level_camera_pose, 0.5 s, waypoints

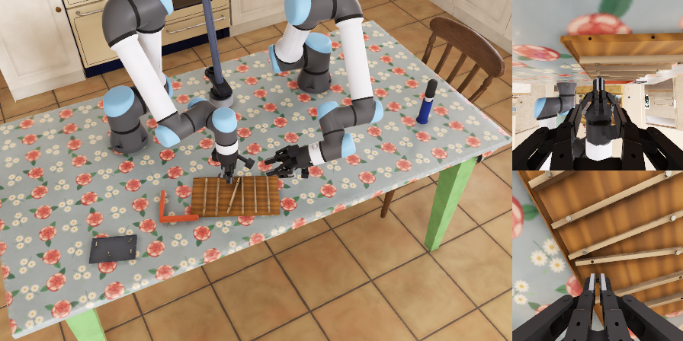R -114 1348 1217, 0 100 -1, -35 0 -94, 6. L 34 1298 1221, -93 37 0, 0 -1 -100, 48. Camera 2151, -1 73 68, 100 1 0
R471837554500600499465500406006 L509825555407537500500499400048

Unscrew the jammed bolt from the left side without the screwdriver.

R471837554500600499465500406000
